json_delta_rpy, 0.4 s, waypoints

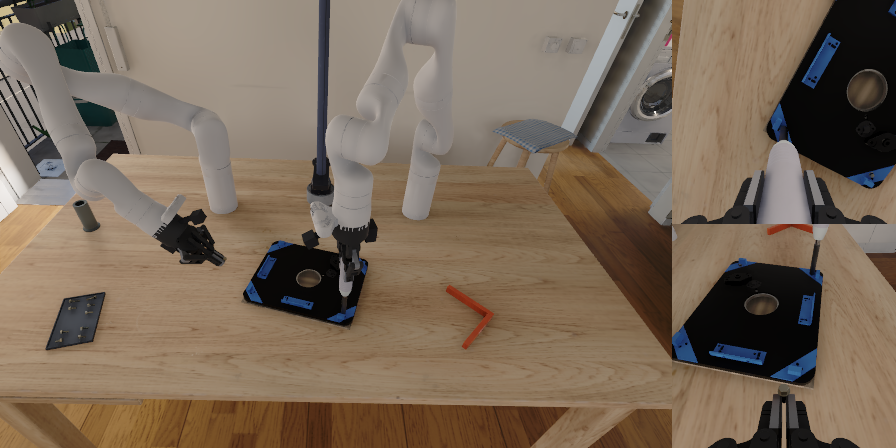R 419 -251 115, 7 74 -67, 100 -7 2, 3. L 510 73 189, -1 0 -100, -97 -24 1, 30. Camera 1072 28 783, -77 2 -64, 0 100 4

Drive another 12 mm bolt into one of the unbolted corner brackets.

{"right": {"position": {"x": -8.4, "y": 17.6, "z": 1.1}, "rotation": {"roll": 3.9, "pitch": 1.1, "yaw": -1.0}, "grip": 0.00}, "left": {"position": {"x": -0.1, "y": 0.1, "z": -6.0}, "rotation": {"roll": -0.1, "pitch": -0.4, "yaw": 0.0}, "grip": 0.00}}
